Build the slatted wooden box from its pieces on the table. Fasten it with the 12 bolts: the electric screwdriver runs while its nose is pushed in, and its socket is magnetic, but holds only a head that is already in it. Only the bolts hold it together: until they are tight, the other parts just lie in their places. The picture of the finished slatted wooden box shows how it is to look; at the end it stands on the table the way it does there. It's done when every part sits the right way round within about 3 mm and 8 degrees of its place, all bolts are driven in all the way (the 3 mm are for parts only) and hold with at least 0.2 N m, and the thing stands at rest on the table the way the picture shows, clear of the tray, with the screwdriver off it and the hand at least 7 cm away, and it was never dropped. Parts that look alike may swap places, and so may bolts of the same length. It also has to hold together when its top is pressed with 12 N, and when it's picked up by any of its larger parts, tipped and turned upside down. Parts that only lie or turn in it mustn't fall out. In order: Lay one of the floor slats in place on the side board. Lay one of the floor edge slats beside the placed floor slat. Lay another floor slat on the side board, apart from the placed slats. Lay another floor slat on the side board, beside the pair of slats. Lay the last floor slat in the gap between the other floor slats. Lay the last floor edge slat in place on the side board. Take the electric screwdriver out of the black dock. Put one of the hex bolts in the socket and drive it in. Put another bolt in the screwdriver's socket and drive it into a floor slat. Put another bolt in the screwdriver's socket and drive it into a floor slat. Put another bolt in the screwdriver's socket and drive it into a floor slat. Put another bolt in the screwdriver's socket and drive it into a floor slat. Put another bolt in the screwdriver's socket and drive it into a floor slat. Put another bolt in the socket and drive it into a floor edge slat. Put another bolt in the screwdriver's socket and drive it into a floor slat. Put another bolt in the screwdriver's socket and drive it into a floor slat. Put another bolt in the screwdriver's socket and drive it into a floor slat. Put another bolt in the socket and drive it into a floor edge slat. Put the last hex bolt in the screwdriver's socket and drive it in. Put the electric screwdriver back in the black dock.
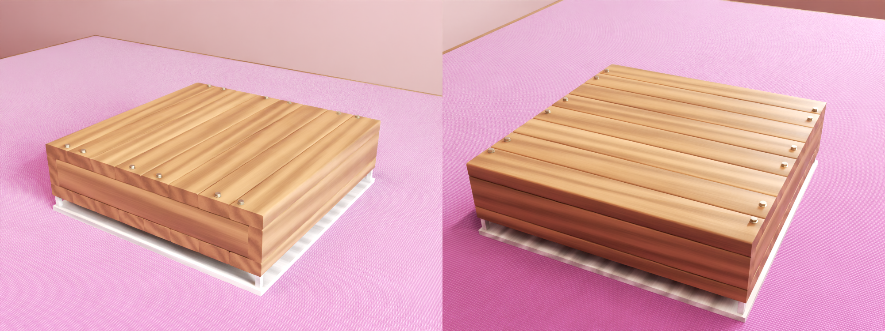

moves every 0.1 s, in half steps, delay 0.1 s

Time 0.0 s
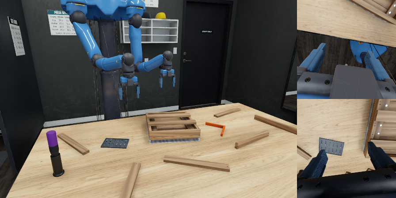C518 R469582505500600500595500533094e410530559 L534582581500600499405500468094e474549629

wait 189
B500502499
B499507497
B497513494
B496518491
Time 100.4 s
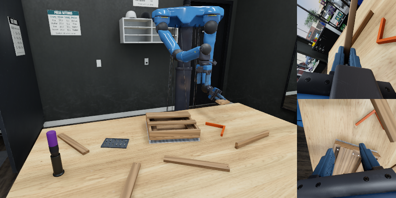C518 R592570548500600501556500417058e559524619 L628600552522514403462592505015e640558677

L401474515490528458500
L409476514489526463500
L423480513491522470500
L447486509493514479500
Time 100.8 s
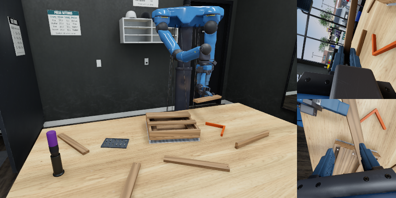C518 R592570548500600501556500417058e559524619 L605595556502502400494600502015e642558675

L468492505496508486500
hold
hold
hold
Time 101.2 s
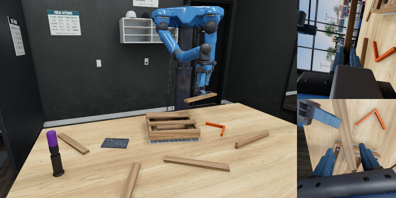C518 R592570548500600501556500417058e559524619 L600594557498500400500600500015e642558674

L500498500
hold
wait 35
R502506501
R502518501
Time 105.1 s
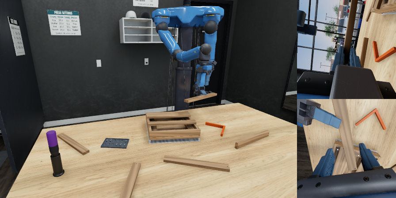C518 R592570548500600501556500417058e559524619 L600594557498500400500600500015e642558674

R499538502
R497560503
R499572502
R500570500
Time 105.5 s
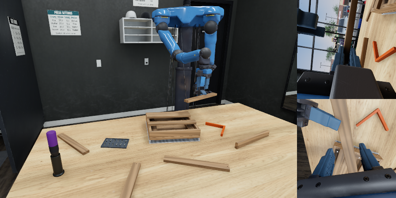C518 R592581548500600501556501417058e558526620 L600594557498500400500600500015e642558674

R500556500
R500538500
R500524500
R500512500
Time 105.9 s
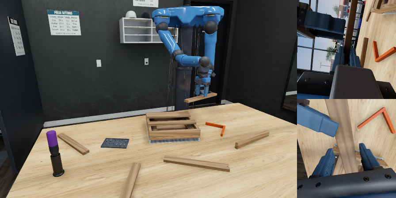C518 R592592548500600501556501417058e558525619 L600594557498500400500600500015e642558674

R500506500
hold
hold
R502498501500500500460
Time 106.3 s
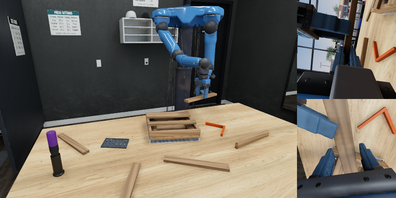C518 R592593548500600501556500417058e558525619 L600594557498500400500600500015e642558674

R502500501500500500460
R500500500500500500460
hold
hold
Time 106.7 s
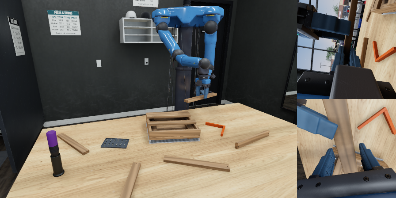C518 R592593548500600501556500417047e558525619 L600594557498500400500600500015e642558674

R500498500500500500460
R500498500499500502490
R500498500499500502490
R502500501500500500490
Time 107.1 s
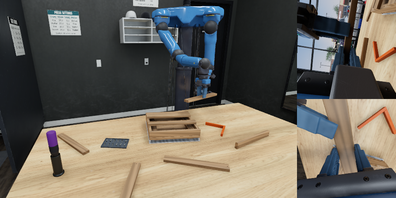C518 R592593548500600501556501417037e559525619 L601594557498500400500600500015e642558674

hold
hold
R500498500
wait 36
L499500502500502500522
hold
hold
hold
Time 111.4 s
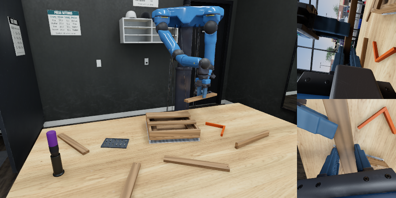C518 R592593548500600501556501417037e559525619 L600594557498500400500600500029e642558674

hold
L501498506
L502498514
R494498501 L502498530
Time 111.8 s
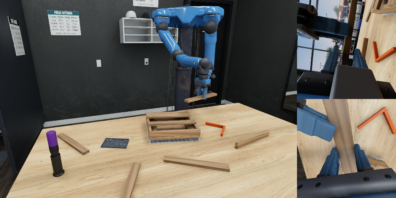C518 R592593548500600501556501417037e559525619 L600594558498500400500600500037e643558675

R492500501500502500500 L501496547500498503500
R476506501500506500500 L498490560504498508500
R458514502500510500500 L495480567507496516533
R436522503500516500500 L485472560511492524500
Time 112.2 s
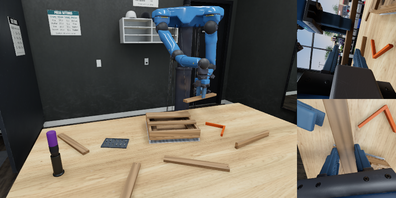C518 R588594548500600501554501416037e555528620 L601592569499502400495600502037e652556680

R416528502500520500500 L475466541515490533500
R403532502500522500500 L463472511518490538500
R401534502500522500500 L454480481520490542500
R401534502500522500500 L448488453519490541500
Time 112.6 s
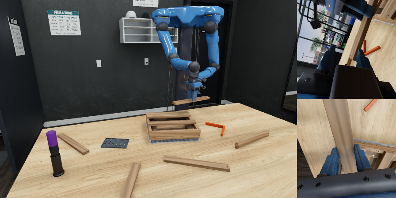C518 R570601548500600501540500408037e545535625 L594586575504516401469594514065e653556676

R403532502499524502500 L448496430518490535500
R405532503499524502500 L453504424516492528500
R405532506500524500500 L461506427511494522500
R410528507500522500500 L473508445507496516500
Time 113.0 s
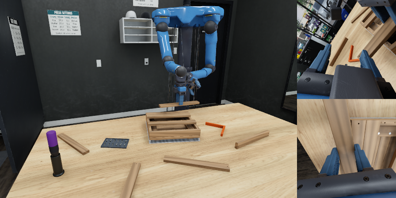C518 R546609549501600501520500402037e535539628 L583586558505530405444580522070e639559667

R419524505499518502500 L483506463504498511500
R438518504499514502500 L494502482
R461512504500510500500 L498500496502500501500
R480506502
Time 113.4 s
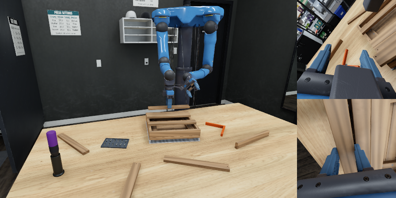C518 R531614550501600500509500400037e530541629 L580587553505532405440577523070e635559663

hold
hold
hold
hold
hold
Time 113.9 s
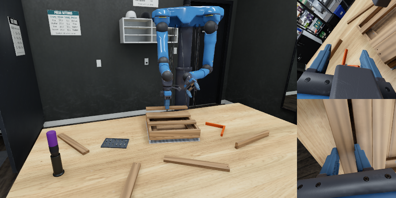C518 R531614550501600500509500400037e529541629 L580587553505532405440577523070e635559663

hold
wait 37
R500510500
R498522499
R499520494
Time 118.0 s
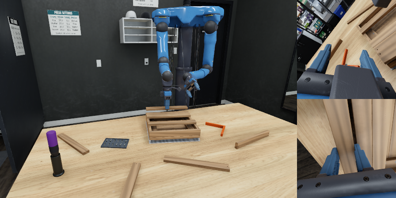C518 R531616550501600500509500400037e529540628 L580587553505532405440577523070e635559663

R499512492
R499504492
R501502493499502502500
R500502497
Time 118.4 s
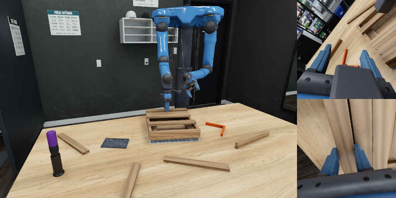C518 R530619548500600500509500400037e529538625 L580587553505532405440577523070e635559663

R500504500500500500500
hold
hold
R500500500
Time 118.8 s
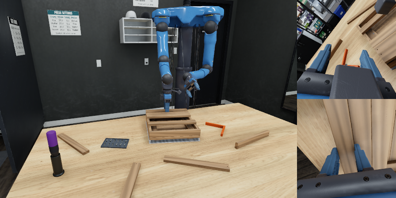C518 R530619548500600500509500400037e529537625 L580587553505532405440577523070e635559663

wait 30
R500500500500500500514
R500500500500500500509
hold
hold
R500496500
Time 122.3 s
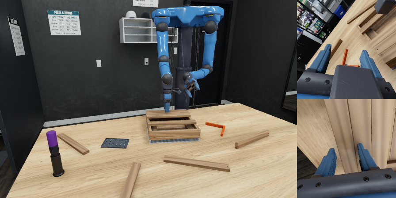C518 R530619548500600500509500400050e529537625 L580587553505532405440577523070e635559663

R500488500
R500484500
hold
hold
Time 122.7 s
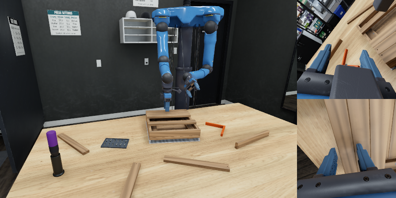C518 R530617548500600500509500400046e529538625 L580587553505532405440577523070e635559663

R499500502500500500472
R500500500
hold
hold
hold
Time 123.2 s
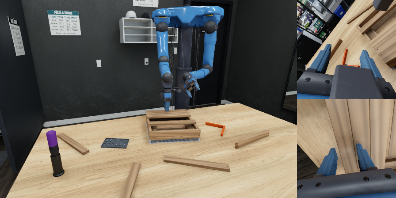C518 R530617548500600500509500400035e529538626 L580587553505532405440577523070e635559663

hold
hold
R500504500
R498508499
